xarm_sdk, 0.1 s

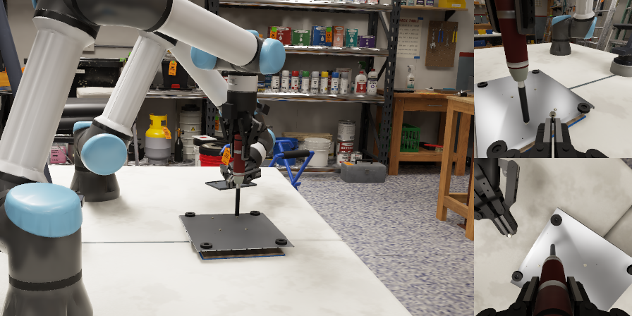R 453 100 208, 0 0 -100, 62 -78 0, 32. L 451 203 102, -45 -85 -26, -88 47 0, 2. Camera 232 -1391 485, 14 97 -19, 99 -13 4
right.set_servo_cartesian([453.0, 100.5, 208.3, -180.0, -0.1, 38.4])
right.set_gripper_position(317)
left.set_servo_cartesian([451.1, 203.2, 101.7, 179.7, -74.9, -117.7])
left.set_gripper_position(18)

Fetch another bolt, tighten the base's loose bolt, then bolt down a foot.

right.set_servo_cartesian([447.3, 100.0, 227.7, -180.0, 0.1, 40.4])
right.set_gripper_position(219)
left.set_servo_cartesian([451.1, 203.2, 101.8, 179.7, -74.9, -117.7])
left.set_gripper_position(0)
